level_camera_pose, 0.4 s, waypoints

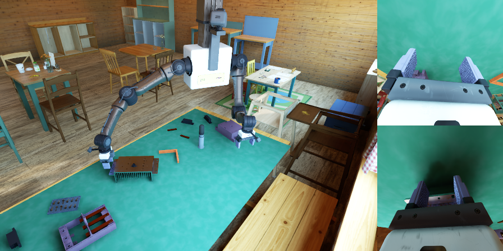R -501 948 1078, 0 100 0, -4 0 100, 56. L 374 881 1197, 0 100 0, -94 0 -33, 94. Base. Camera 1024, 0 53 85, 100 0 0
R375737519500600500496500600056 L594720549500600500406500467094 B500500500

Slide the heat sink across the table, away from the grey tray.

R378740519500600500496500600056
